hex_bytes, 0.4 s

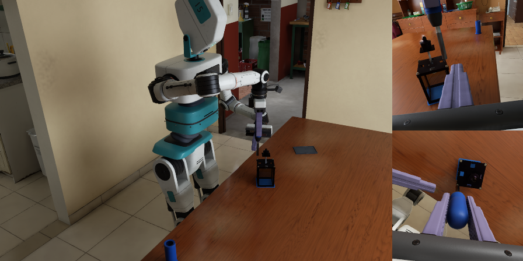R 245 692 1491, 0 100 0, -9 0 -100, 31. L 237 810 1566, -31 19 -93, -95 0 31, 0. Base. Camera 1700, -2 41 91, 100 5 0

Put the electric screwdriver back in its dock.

8018007C4800800800D4D80E8267F77CD7DB824AFF800800800
